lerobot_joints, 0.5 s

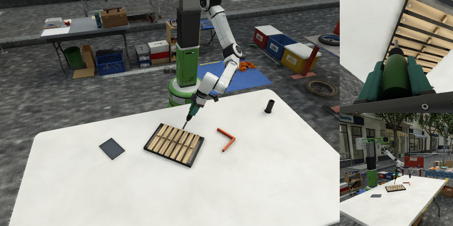R joints -18 48 69 67 -62 -79 61, 823 -264 196, -6 -34 -94, 98 -18 0, 37. Torso joints 612. Base. Camera 1681 -601 1032, -71 16 -68, 25 97 -3
{"j1.pos": -17.9, "j2.pos": 48.4, "j3.pos": 68.7, "j4.pos": 67.0, "j5.pos": -61.8, "j6.pos": -79.3, "j7.pos": 61.1, "grip.pos": 40, "t1.pos": 612.4, "forward.pos": 0.0, "left.pos": 0.0, "turn_left.pos": 0.0}

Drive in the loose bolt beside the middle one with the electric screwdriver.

{"j1.pos": -3.9, "j2.pos": 57.6, "j3.pos": 70.9, "j4.pos": 60.2, "j5.pos": -54.8, "j6.pos": -86.8, "j7.pos": 49.4, "grip.pos": 0, "t1.pos": 612.5, "forward.pos": 0.0, "left.pos": 0.0, "turn_left.pos": 0.0}
